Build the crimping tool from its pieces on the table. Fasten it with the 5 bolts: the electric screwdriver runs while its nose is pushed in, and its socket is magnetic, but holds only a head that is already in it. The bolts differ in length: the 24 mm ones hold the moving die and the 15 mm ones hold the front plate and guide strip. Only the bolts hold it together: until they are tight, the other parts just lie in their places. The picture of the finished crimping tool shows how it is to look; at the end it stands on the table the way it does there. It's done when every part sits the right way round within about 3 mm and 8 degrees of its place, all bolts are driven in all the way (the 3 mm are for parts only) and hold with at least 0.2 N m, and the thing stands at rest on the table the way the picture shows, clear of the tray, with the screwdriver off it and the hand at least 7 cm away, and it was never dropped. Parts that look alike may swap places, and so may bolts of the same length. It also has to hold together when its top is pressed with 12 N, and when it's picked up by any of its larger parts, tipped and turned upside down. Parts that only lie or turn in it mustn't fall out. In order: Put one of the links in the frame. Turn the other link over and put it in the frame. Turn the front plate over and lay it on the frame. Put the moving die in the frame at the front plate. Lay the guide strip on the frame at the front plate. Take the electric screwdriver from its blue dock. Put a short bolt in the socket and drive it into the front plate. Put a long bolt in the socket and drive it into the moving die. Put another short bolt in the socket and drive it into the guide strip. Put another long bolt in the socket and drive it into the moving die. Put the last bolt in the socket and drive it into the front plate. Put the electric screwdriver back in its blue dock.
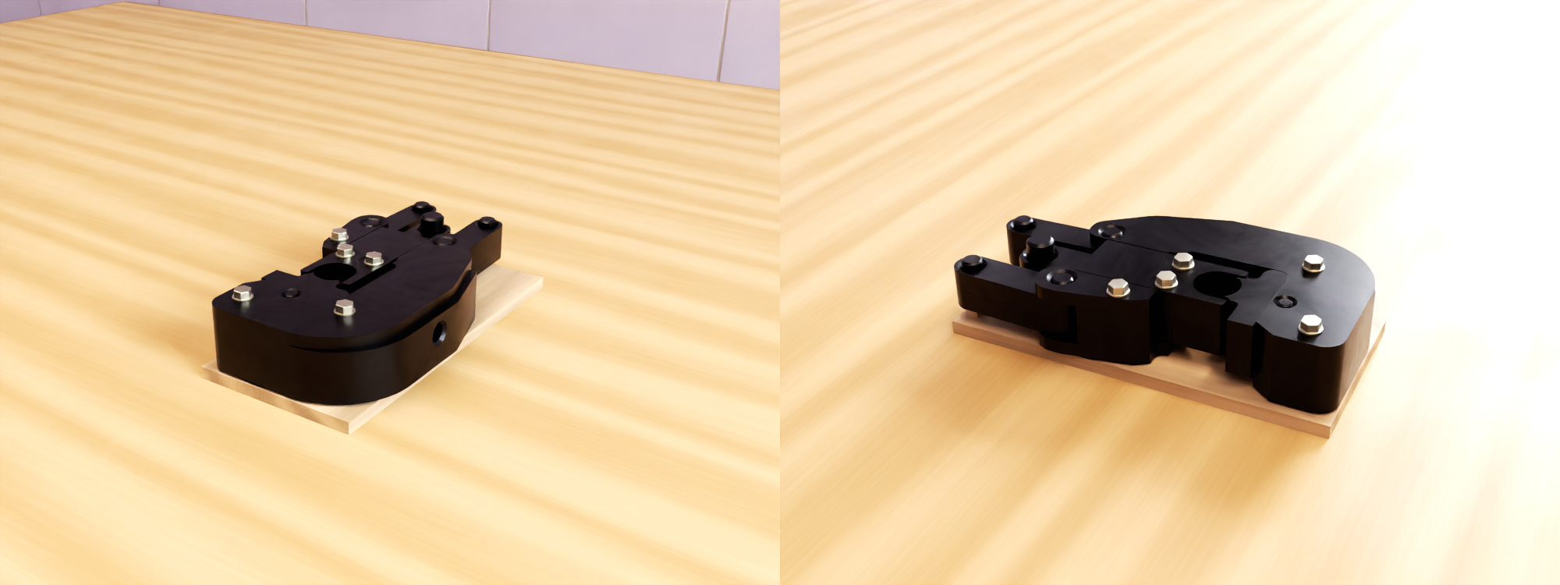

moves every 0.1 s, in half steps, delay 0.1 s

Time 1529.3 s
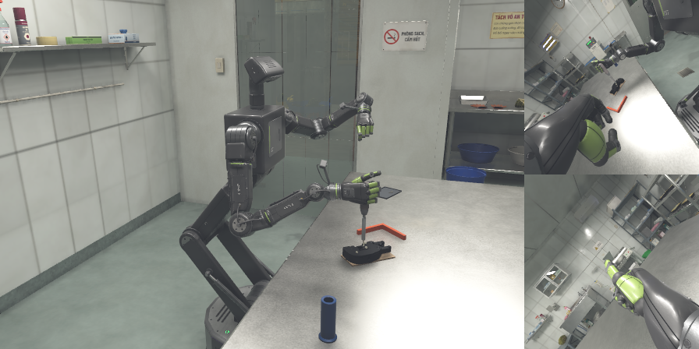C517 R601617615592494539538490408000t565595580i522540572m505539572r489537570l472542572e480658625 L610612745495598480519521596004t518467606i518439608m507456574r490459566l479461560e569609813

R504498499
R504498499
R500498500498500502500
hold
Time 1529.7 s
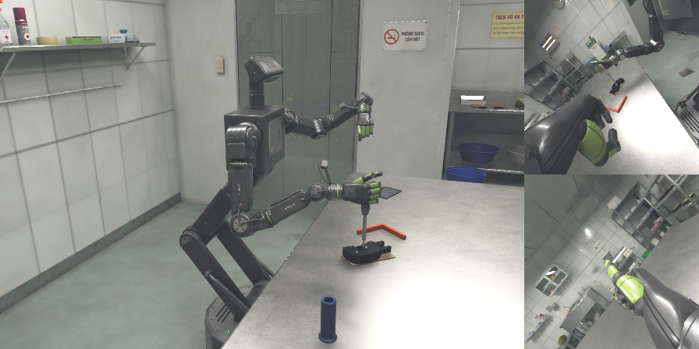C517 R602618615592495539538491408000t565595580i522540572m505539572r489537570l472542572e481658625 L610612745495598480519521596004t518467606i518439608m507456574r490459566l479461560e569609813

hold
R498496498
hold
hold
hold
